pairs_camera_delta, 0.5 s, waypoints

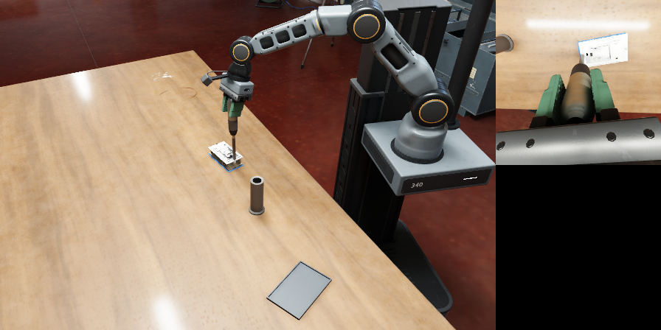R -50 -167 1375, -21 86 47, -58 -49 64, 30. Base. Camera 934, 0 -79 -61

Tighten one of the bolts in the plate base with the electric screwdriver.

position x=+0 y=+5 z=+5 rotation rx=+0.0 ry=+0.0 rz=+0.1 grip=-29 | base forward=+0 left=+0 turn_left=+0.0
